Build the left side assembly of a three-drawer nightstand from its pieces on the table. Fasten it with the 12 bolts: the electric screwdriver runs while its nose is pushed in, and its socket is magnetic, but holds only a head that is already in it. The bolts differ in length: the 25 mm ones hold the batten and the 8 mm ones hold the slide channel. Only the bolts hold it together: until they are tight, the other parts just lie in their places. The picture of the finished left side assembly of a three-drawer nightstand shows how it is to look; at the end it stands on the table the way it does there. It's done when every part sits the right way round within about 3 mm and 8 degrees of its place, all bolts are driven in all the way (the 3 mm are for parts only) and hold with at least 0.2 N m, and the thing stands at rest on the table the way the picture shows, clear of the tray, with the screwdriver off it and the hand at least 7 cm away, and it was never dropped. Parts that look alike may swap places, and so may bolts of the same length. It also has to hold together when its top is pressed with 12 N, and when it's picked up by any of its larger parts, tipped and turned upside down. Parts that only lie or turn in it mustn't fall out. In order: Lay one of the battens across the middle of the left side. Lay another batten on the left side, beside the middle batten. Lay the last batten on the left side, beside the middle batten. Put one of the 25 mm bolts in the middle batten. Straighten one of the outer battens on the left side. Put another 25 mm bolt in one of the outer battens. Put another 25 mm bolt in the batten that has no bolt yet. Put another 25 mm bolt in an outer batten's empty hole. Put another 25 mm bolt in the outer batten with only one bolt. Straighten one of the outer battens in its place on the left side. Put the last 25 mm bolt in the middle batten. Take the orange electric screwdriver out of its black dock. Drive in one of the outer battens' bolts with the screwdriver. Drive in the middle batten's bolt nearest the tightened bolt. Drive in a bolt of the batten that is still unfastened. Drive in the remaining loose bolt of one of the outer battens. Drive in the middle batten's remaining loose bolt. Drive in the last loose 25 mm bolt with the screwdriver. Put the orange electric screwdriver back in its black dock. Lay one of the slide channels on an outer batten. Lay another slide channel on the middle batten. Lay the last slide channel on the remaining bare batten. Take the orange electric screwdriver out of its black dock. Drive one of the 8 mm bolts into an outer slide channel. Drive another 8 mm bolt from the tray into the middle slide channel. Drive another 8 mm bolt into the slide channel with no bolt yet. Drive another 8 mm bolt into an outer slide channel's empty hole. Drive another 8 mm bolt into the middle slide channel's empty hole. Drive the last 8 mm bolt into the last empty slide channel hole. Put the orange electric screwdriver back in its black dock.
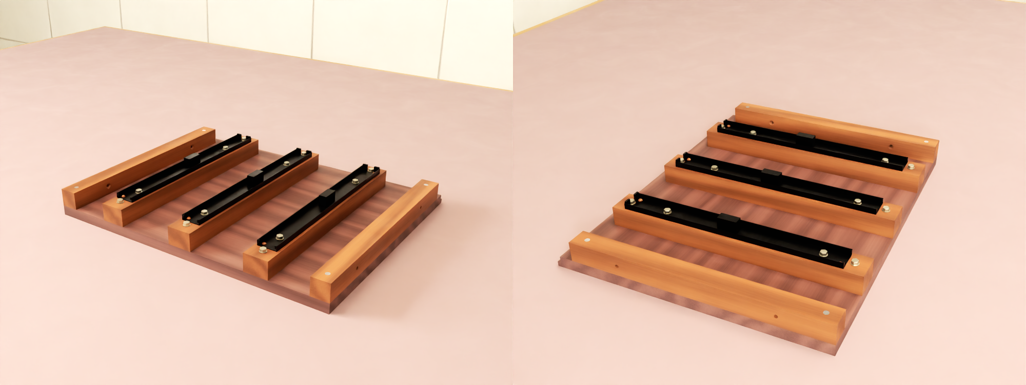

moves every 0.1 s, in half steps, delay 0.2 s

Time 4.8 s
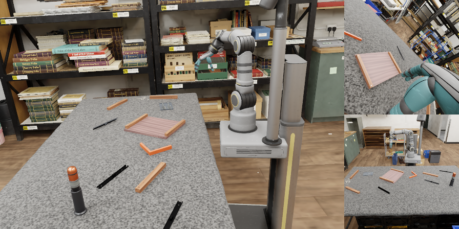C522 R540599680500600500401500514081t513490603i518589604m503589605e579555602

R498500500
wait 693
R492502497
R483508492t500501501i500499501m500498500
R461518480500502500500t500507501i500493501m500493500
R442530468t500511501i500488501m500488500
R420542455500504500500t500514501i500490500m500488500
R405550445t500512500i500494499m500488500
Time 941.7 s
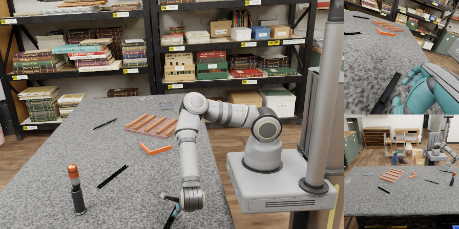C522 R489676460458588521538496592018t514518590i514560591m505537562e508589486

R487536506498498500500
R494522503
hold
hold
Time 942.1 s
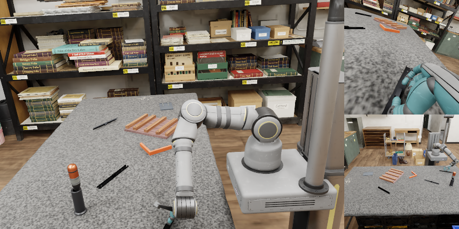C522 R485685462459589521538495593018t514518590i514560591m505537562e507595484

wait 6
R498500502
hold
R498504502
R498504500
R498504500
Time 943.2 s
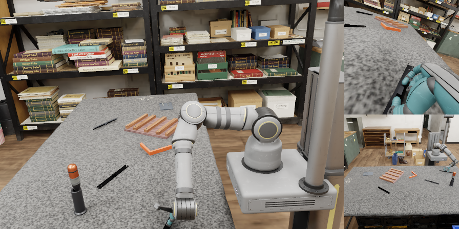C522 R484686462458589520537496593018t514518590i514560591m505537562e507595484

R498504500
R500504502502500500500
R498506502
R500500502500500500500
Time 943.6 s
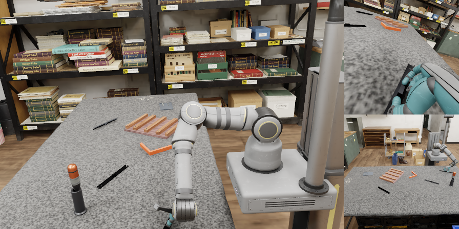C522 R484687462458589520537496593017t514519590i514560591m505537562e507596484

hold
Rt499499501
Rt499500501
hold
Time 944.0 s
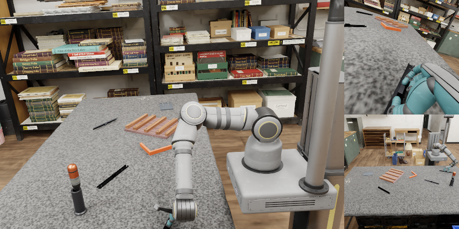C522 R484687462458588520537496593018t514519590i514560591m505537562e507596484

Rt499500501
hold
R500500502502500500500t500505500i500495500
hold
Ri500495500
Ri501495500
hold
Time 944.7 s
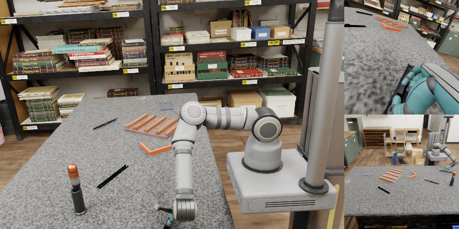C522 R484687462458588521537496593013t514522590i514557591m505537562e507596484

Rt500502500i500497500
Rt500503500i499500500
hold
Rt500499499i501498499
Rt500501499i501495498m500500499
